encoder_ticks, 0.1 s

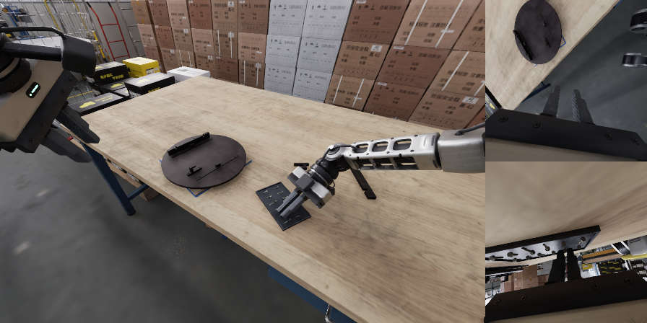R joints 85 54 -121 82 -25 62 65, 406 -200 18, -23 77 -60, -96 -29 0, 6. L joints 120 51 -91 121 -81 88 -32, 406 162 296, 37 -6 -93, -90 22 -37, 24. Torso joints 341. Base. Head -13 40. Camera 123 -19 463, 75 -17 -64, -22 -97 0
3017,2664,669,2981,1766,2754,2789,6,3415,2624,1010,3425,1123,3053,1684,24,341,0,0,2048,1901,2503

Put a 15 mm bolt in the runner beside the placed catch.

3020,2663,667,2982,1763,2754,2793,0,3415,2624,1010,3425,1123,3053,1684,24,340,0,0,2048,1901,2503
